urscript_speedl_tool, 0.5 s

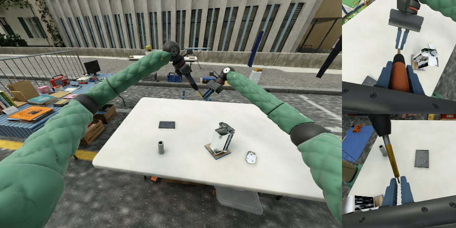R 231 353 724, -67 71 -21, -29 0 96, 10. L 123 226 690, 59 79 18, 29 0 -96, 30. Base. Camera 675, 0 56 83, 100 0 0

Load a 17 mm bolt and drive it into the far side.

speedl(in_tool([-0.010, -0.002, -0.059, 0.00, 0.00, 0.00]), a=5) # right
rq_move(232) # right
speedl(in_tool([0.000, 0.000, 0.000, 0.00, 0.00, 0.00]), a=5) # left
rq_move(255) # left
set_base([0.000, 0.000, 0.000])
